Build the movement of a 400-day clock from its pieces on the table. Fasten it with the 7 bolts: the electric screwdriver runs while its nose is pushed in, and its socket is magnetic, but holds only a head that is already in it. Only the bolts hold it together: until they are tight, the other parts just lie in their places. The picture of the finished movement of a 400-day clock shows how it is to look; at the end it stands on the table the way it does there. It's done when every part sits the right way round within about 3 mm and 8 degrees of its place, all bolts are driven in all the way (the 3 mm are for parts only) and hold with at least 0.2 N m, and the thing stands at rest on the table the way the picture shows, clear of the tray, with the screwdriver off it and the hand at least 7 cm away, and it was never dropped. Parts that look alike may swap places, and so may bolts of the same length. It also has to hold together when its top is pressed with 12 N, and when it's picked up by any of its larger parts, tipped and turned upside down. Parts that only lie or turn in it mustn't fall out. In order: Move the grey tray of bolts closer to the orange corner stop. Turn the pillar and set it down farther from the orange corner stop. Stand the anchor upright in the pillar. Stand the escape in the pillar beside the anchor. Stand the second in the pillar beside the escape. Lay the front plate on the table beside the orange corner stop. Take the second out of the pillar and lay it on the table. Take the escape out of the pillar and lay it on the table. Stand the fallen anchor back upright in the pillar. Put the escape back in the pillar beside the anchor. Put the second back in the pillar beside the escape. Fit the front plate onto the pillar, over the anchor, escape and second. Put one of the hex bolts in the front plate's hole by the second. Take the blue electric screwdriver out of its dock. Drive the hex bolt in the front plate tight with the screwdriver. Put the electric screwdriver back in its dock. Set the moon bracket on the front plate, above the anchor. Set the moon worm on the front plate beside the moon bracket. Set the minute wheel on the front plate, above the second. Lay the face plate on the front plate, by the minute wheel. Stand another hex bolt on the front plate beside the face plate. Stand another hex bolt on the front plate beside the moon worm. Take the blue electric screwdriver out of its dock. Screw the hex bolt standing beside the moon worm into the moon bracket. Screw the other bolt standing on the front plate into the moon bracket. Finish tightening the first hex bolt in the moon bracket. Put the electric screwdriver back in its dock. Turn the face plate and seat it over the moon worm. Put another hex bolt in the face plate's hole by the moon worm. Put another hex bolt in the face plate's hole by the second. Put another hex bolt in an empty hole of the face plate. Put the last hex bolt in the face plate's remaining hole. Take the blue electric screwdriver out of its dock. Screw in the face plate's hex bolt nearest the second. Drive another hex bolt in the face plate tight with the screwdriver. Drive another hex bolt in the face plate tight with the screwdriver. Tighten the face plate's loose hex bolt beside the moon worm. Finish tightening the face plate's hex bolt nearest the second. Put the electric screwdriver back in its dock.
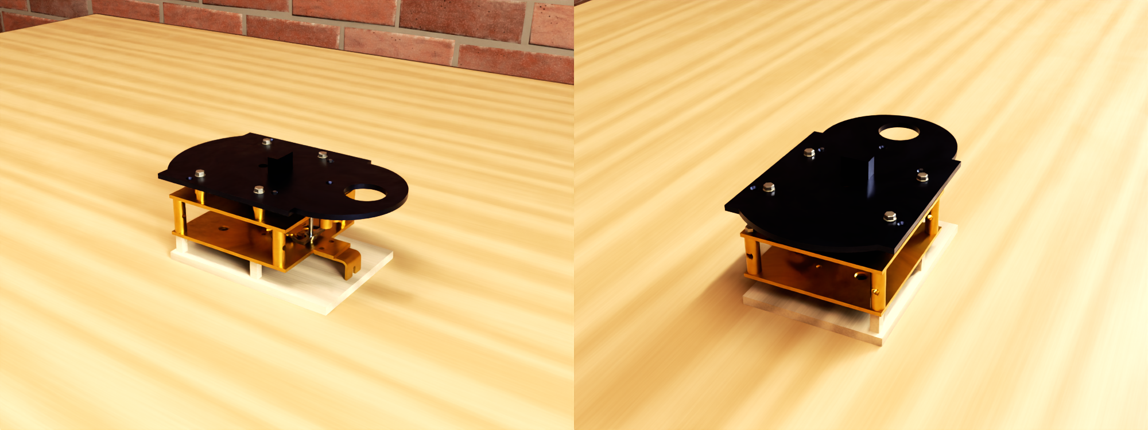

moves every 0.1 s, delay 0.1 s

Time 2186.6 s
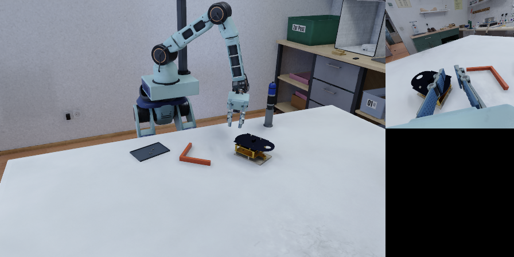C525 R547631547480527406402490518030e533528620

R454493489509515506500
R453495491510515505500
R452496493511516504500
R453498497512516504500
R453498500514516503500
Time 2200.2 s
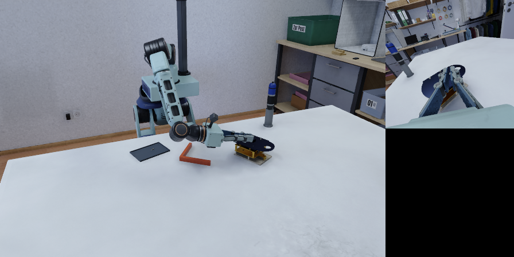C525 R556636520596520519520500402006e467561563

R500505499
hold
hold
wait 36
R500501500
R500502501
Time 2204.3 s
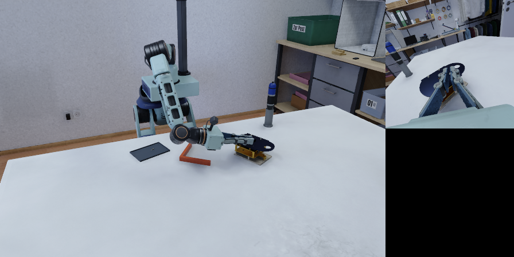C525 R557639520596519519519501402006e467563563

R500503501
hold
hold
R500500500499500501500
hold
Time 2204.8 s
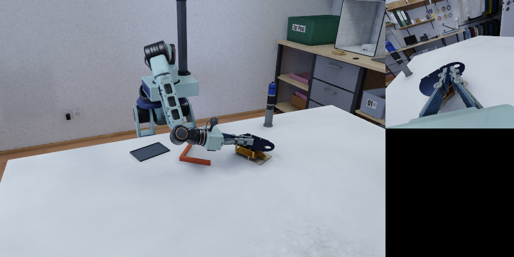C525 R557640520596519519519500402006e467563563

R500500500500500500500
hold
hold
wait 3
R500502500
R500504500
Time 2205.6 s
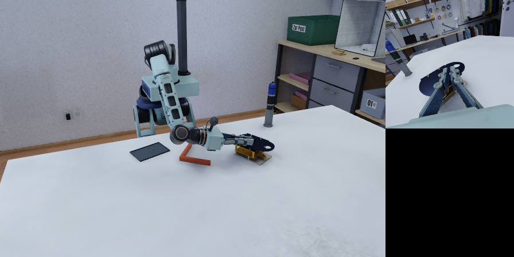C525 R557640520596520518519500402006e467563563

R500505500
R500504500
R501498500
R500496500
hold
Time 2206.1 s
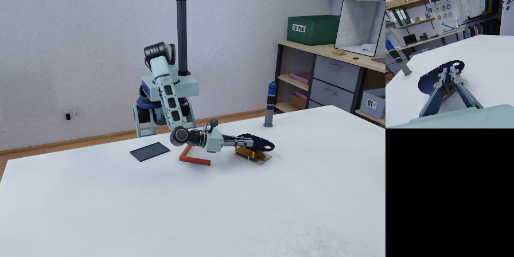C525 R557641520596520518519500402006e467564562

hold
hold
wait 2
R500502500
hold
hold
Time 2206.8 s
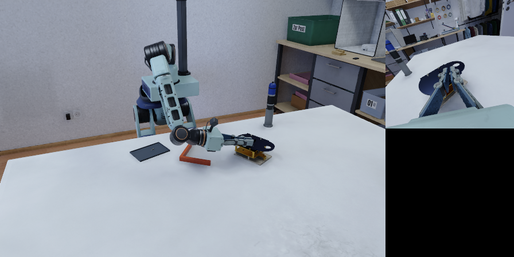C525 R557641520596520518519500402006e467564562

R500500500
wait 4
R500501500
R500502500
hold
hold
hold
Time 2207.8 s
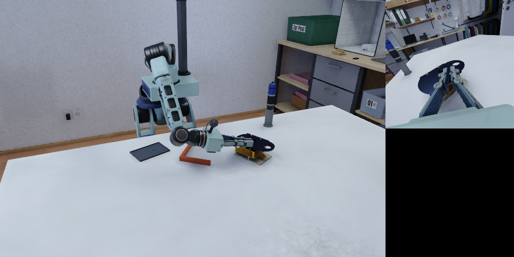C525 R557642520596520518519500402006e467565562

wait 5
R500500500499500500514
R500500500499500500505
hold
hold
hold
hold
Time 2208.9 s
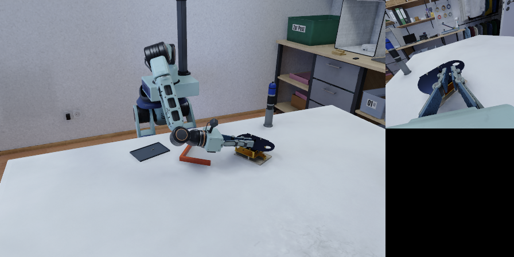C525 R557642520596520518519499402011e467564562

R500500500500500500503
hold
hold
R499499500
R497497499
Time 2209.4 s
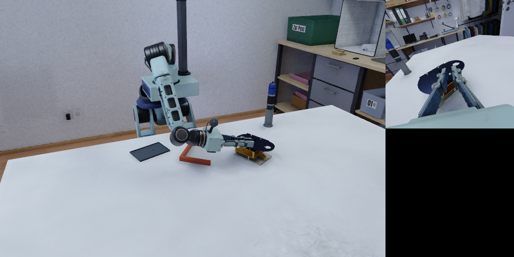C525 R557642520596520518519499402014e467564562

R493494498
R491492498
R490491498
R491491498
R493493498
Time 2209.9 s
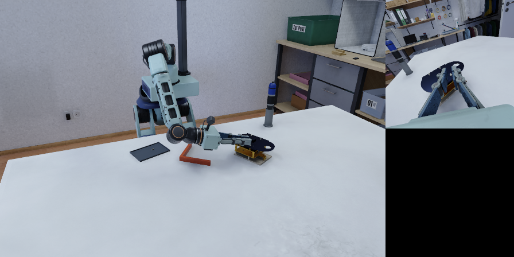C525 R553639519596520518519499402014e465562563

R496496500
R498499500
hold
R500500500
hold
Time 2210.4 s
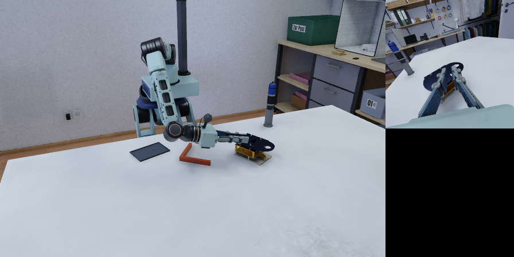C525 R551637519596520518519499402014e464560563

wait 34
R497499501500500501500
R492496502499500503500
R483493504497499507516
R473489507494499511500
R463487509492499514500
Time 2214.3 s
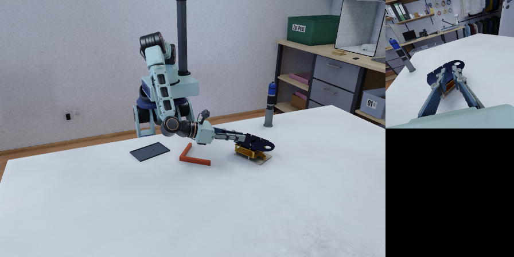C525 R547635520595525518519498402017e463555565

R456488512491497517500
R453491513491496519500
R452492513491496519500
R451495513491496520500
R452498513491495520500
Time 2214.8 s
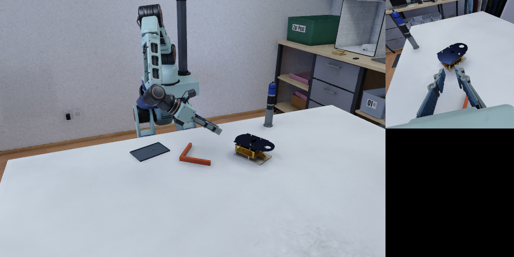C525 R522629527580559514526488404030e461529578

R452500513492494520500
R452503513493494520500
R452506513493494521500
R453508513493494520500
R453510513493494520500
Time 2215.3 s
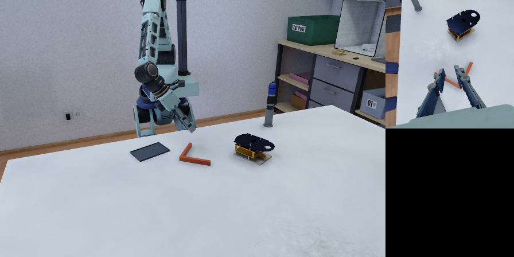C525 R496630534552585509539485409030e464514592

R453513513493494521500
R455516512494494521500
R456519512495494520500
R459522512496494518500
R464525510497495516500
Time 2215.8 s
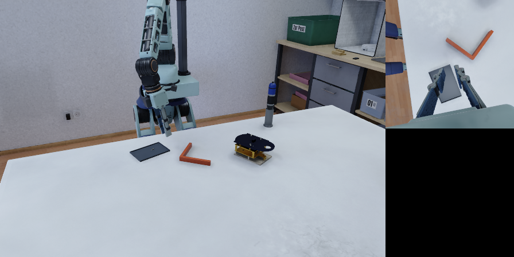C525 R472638542518598502553492415030e469507600

R473526507497496513500
R482524505498497509500
R490519503499498506500
R497513501
R500508500
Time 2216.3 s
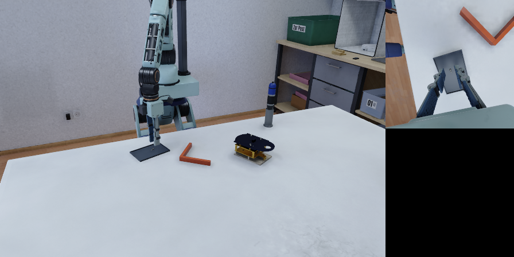C525 R462650545501600498559498419030e473510596

R500503500
hold
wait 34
R500500500500500500482
R500502500
R500504500
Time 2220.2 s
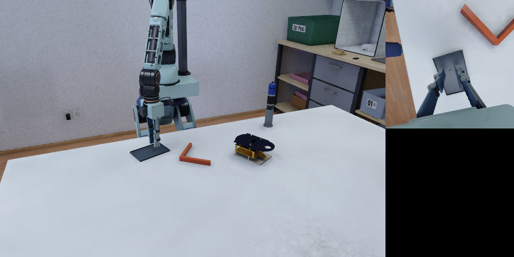C525 R462651545501600498559498419030e473511595

R500507500
R500509499
R500509499
R500508500500499500500
R500505500
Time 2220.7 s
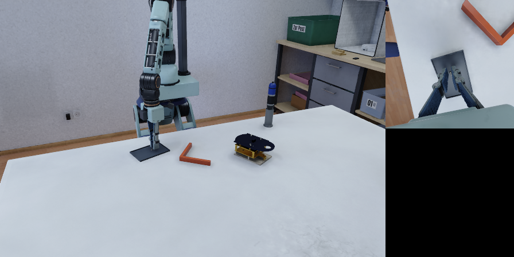C525 R462656545501600499559498419012e473513592

R500503500
hold
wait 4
R500501500
R500503500
R500504500
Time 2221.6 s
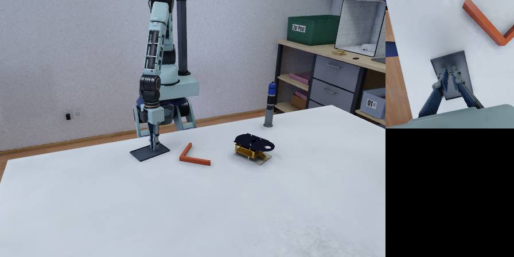C525 R462657545501600498559498419012e473514591

R500500500
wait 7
R500501500
hold
hold
hold
hold
hold
R500501500500500500494
